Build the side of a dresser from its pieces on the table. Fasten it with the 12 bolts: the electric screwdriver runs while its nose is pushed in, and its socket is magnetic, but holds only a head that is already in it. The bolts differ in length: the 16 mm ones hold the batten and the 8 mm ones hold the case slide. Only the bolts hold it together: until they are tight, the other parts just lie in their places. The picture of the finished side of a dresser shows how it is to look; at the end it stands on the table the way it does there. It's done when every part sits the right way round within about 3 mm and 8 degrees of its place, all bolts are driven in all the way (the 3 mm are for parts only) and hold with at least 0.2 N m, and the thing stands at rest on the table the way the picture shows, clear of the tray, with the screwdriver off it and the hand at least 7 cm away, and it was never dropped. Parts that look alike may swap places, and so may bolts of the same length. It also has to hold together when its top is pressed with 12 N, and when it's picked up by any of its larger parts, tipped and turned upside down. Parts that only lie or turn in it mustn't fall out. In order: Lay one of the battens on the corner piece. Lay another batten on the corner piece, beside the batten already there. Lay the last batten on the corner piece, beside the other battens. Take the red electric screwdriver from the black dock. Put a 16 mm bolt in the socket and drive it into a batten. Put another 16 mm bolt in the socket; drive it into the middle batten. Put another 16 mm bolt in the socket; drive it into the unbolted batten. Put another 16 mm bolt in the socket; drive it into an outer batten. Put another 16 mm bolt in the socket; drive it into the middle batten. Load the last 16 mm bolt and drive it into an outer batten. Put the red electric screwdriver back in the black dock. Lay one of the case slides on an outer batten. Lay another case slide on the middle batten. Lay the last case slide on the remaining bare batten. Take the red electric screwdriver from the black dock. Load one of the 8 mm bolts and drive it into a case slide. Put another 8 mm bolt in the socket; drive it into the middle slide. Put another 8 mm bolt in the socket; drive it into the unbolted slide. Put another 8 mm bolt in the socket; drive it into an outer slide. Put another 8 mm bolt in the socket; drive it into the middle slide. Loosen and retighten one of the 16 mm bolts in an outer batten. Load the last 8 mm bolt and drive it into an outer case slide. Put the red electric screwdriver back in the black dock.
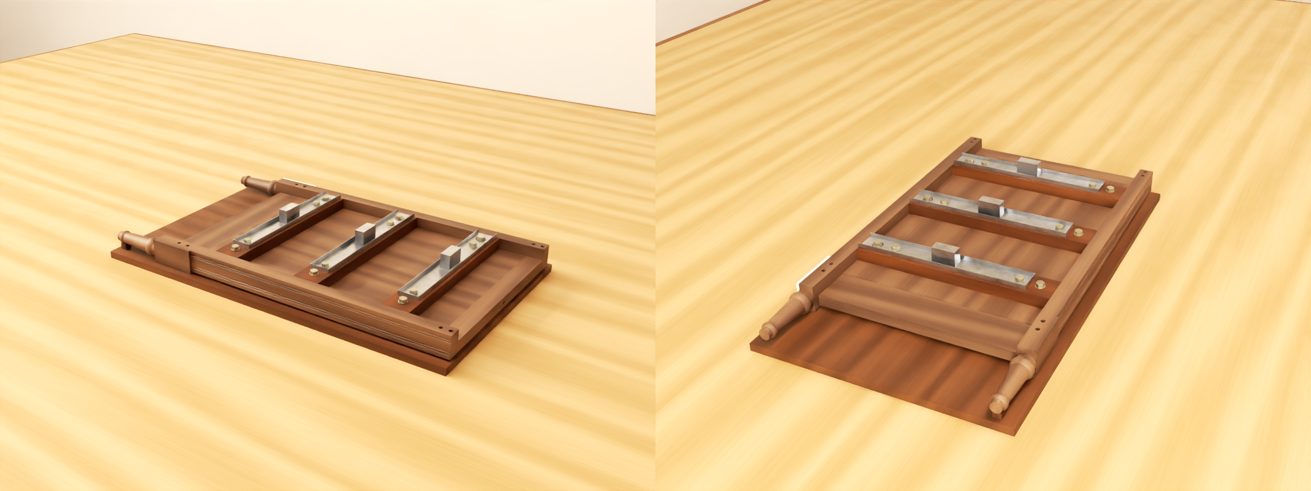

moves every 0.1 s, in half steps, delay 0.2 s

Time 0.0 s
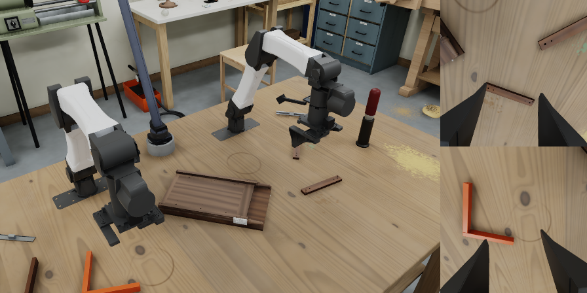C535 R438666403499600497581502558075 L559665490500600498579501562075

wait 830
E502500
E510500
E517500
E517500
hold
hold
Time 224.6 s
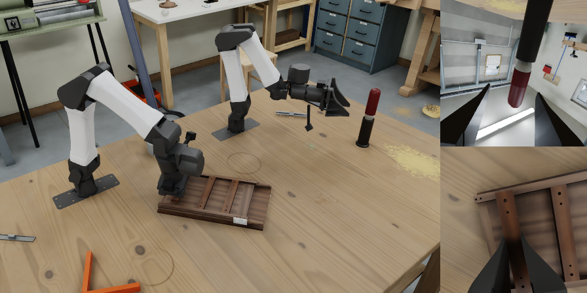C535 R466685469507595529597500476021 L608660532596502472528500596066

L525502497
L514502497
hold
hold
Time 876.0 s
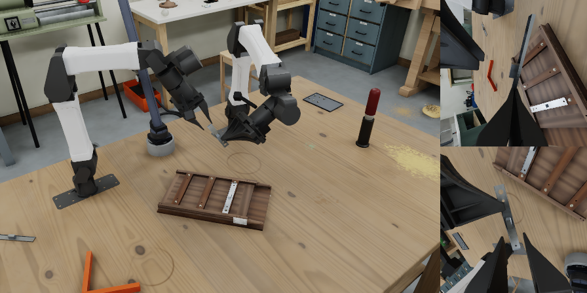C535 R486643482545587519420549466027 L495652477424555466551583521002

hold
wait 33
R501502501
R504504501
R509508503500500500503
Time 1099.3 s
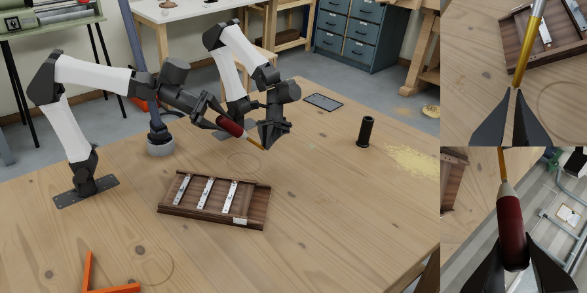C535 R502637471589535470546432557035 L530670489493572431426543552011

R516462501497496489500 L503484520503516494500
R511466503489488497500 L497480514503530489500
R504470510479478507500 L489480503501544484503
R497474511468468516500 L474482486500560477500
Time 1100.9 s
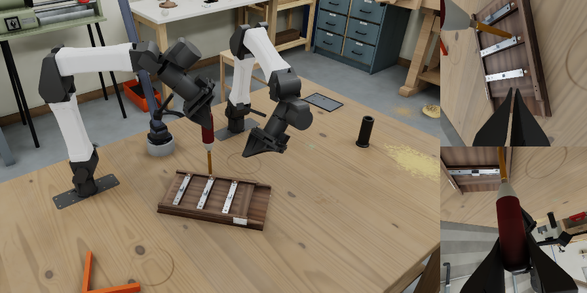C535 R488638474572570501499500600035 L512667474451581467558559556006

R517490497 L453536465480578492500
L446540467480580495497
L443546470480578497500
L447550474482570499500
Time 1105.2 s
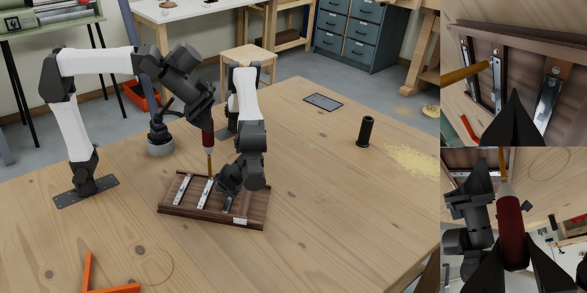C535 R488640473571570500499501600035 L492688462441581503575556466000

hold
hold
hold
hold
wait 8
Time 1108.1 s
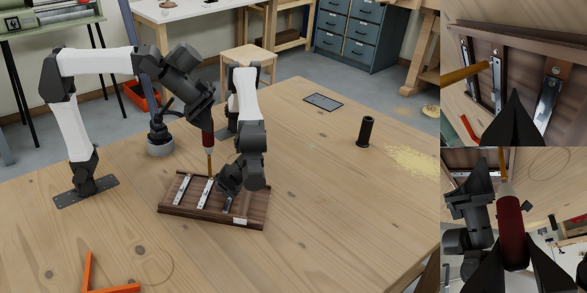C535 R488640473571570500499501600035 L492688462441581503575556466000

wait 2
R516484498
R517488497
R517490494
R517490497
R516490498
R516490498
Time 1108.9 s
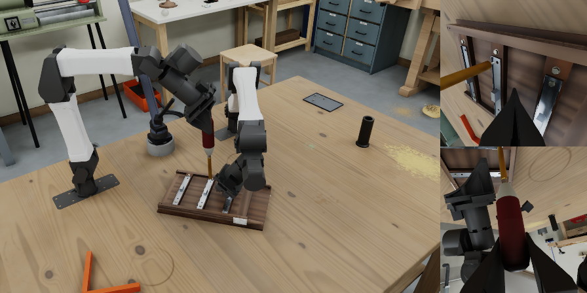C535 R489641472571570500499500600035 L492688462441581503575556466000

hold
R517488500
R516488501
hold
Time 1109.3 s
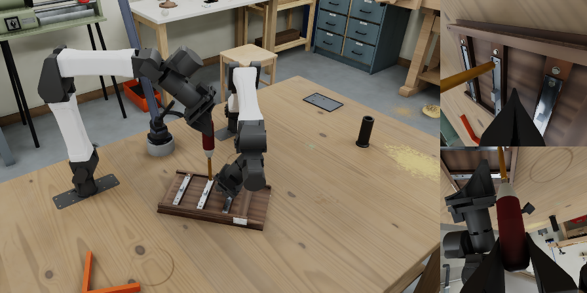C535 R489642472571570500499500600035 L492688462441581503575556466000

R514484500
hold
hold
hold
hold
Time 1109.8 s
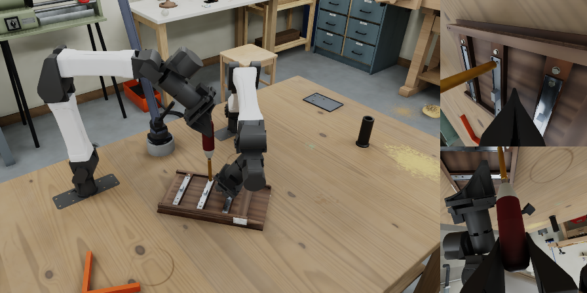C535 R488643472571570500499500600035 L492688462441581503575556466000

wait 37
R516482501
R516482504
hold
R514480500
hold
R516484501
hold
R514486500
hold
hold
R516486498
R514486500500500492500
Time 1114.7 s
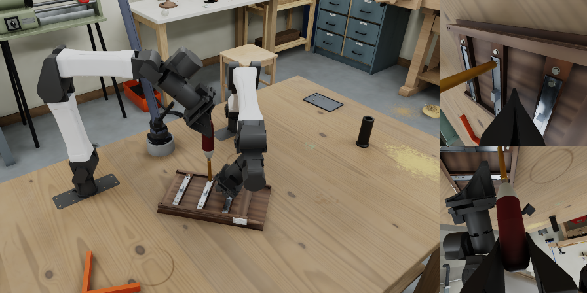C535 R488643472571570500499500600035 L492688462441581503575556466000

R513488501
R511490500500500494500
R510494501
R507496501500500497500
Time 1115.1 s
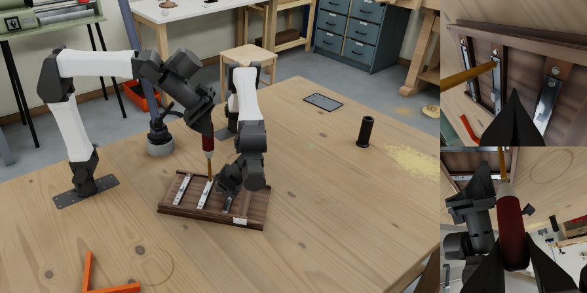C535 R488643472571570500499500600035 L492688462441581503575556466000

R506498500
hold
hold
hold
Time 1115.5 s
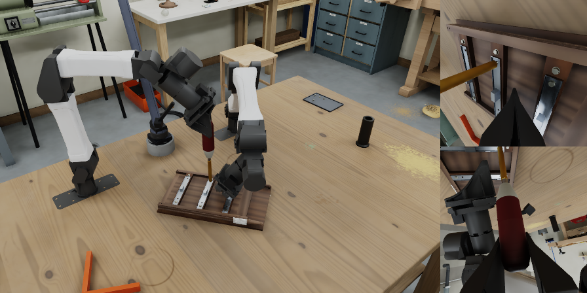C535 R488643472572570500499500600035 L492688462441581503575556466000

hold
hold
hold
hold
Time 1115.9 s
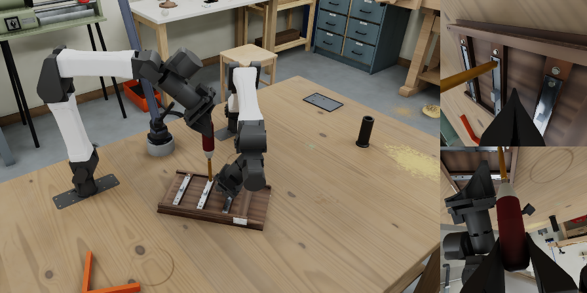C535 R488643472572570500499500600035 L492688462441581503575556466000

hold
hold
hold
hold
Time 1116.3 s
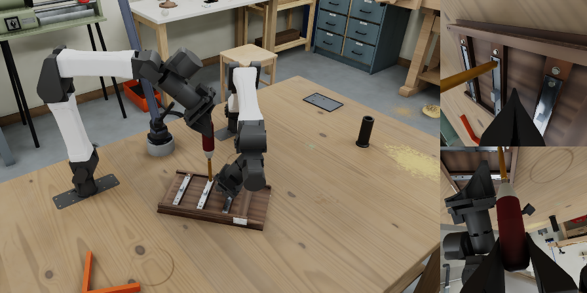C535 R488643472572570500499500600035 L492688462441581503575556466000

hold
hold
hold
hold
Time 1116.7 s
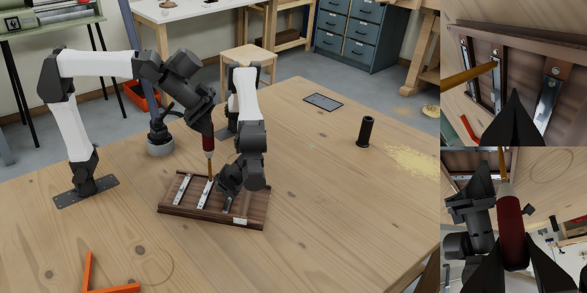C535 R488643472572570500499500600035 L492688462441581503575556466000

hold
hold
hold
hold
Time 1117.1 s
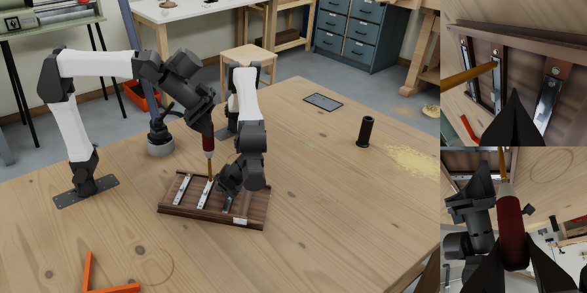C535 R488643472572570500499500600035 L492688462441581503575556466000

hold
hold
hold
hold
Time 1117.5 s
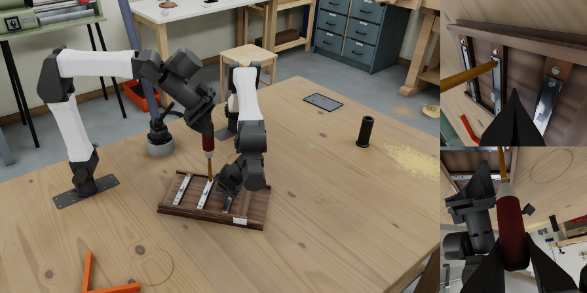C535 R488643472572570500499500600035 L492688462441581503575556466000

hold
hold
hold
hold
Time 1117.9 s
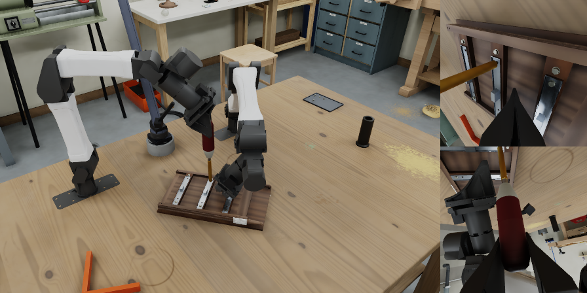C535 R488643472572570500499500600035 L492688462441581503575556466000

hold
hold
hold
hold
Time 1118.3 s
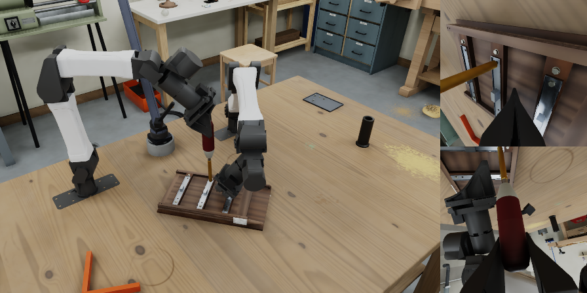C535 R488643472572570500499500600035 L492688462441581503575556466000

hold
hold
hold
hold
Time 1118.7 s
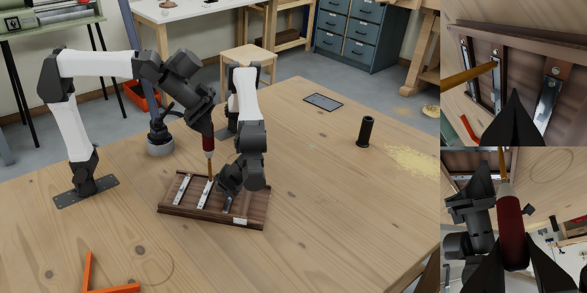C535 R488643472572570500499500600035 L492688462441581503575556466000

hold
hold
hold
hold
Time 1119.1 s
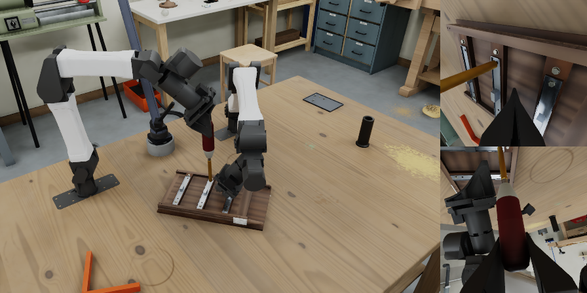C535 R488643472572570500499500600035 L492688462441581503575556466000

R507492501501500496500
R510484501500500492500
R513478504
R513478504501500490500
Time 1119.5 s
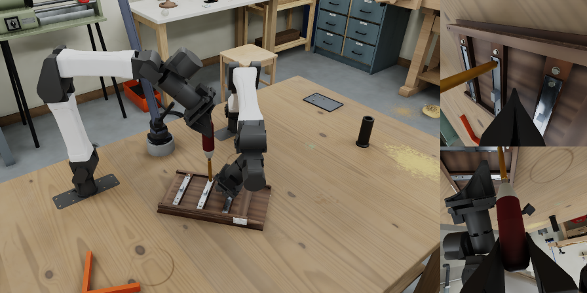C535 R488643472572570500499500600035 L492688462441581503575556466000

hold
R513484498
R514484494
R514486500
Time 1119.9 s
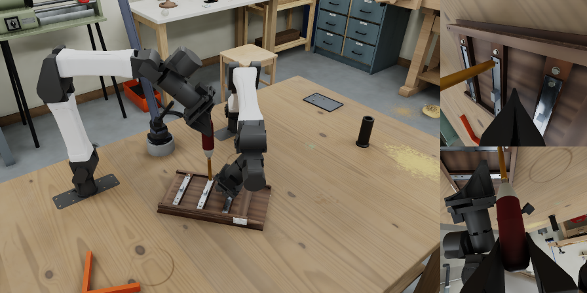C535 R488643472572570500499500600035 L492688462441581503575556466000

R514486503
R517486503
R516486501
hold
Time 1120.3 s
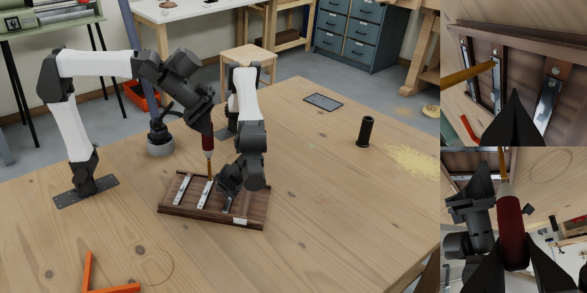C535 R488643472572570501499500600035 L492688462441581503575556466000

hold
R514486500500500492500
R514488500
R513490501498500493500
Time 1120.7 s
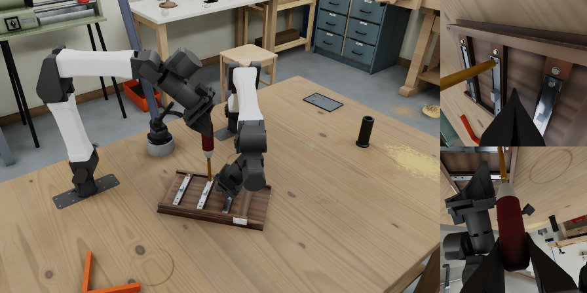C535 R488643472571570501499500600035 L492688462441581503575556466000

R510492501500500494500
R508496500500500497500
R508498500
hold
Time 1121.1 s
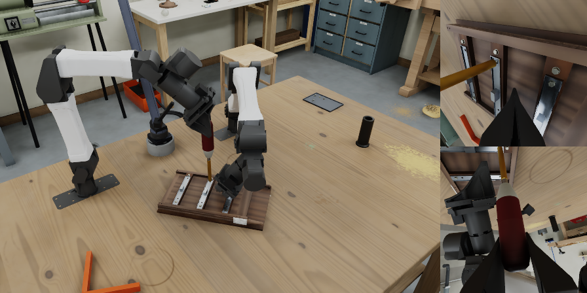C535 R488643472572570501499500600035 L492688462441581503575556466000

hold
R506496500
hold
hold
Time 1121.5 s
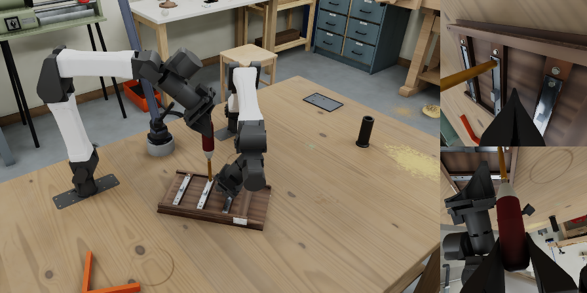C535 R488643472571570500499500600035 L492688462441581503575556466000

hold
hold
hold
hold
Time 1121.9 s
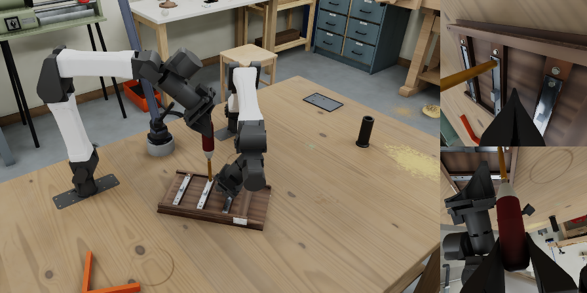C535 R488643472571570500499500600035 L492688462441581503575556466000

hold
hold
hold
hold
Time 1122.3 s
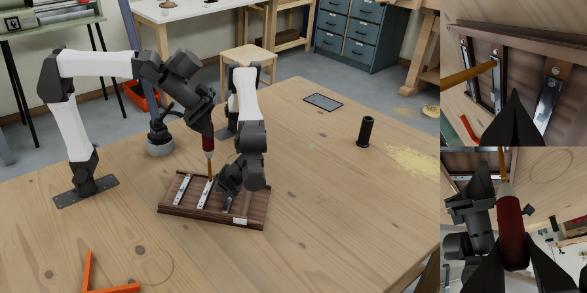C535 R488643472571570500499500600035 L492688462441581503575556466000

hold
hold
hold
hold
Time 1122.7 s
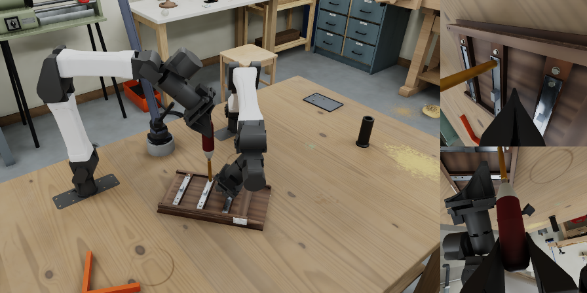C535 R488643472571570500499500600035 L492688462441581503575556466000

hold
hold
hold
hold
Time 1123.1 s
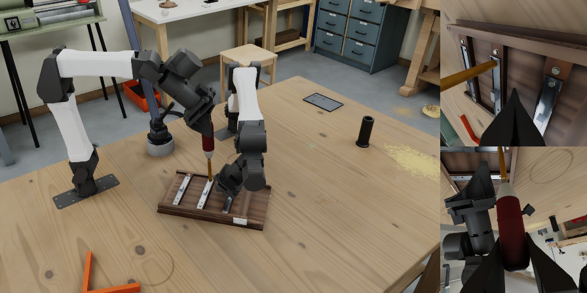C535 R488643472571570500499500600035 L492688462441581503575556466000

hold
hold
hold
hold
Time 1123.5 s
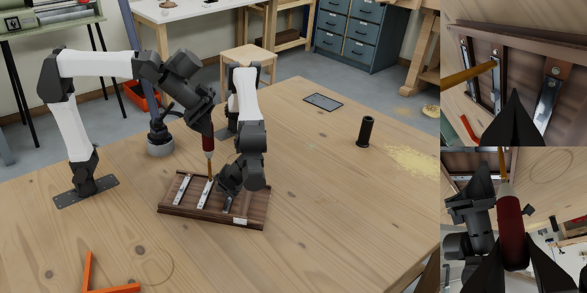C535 R488643472571570500499500600035 L492688462441581503575556466000

hold
hold
hold
hold
